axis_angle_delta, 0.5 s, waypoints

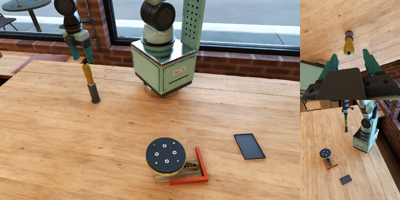R 339 -112 245, -1 0 -100, 52 -85 0, 66. Camera 496 680 667, -39 -63 -67, -83 55 -4

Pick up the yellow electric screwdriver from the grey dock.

position: 0.0 0.0 -1.0; rotation: -0.82 -0.23 0.52 0.1
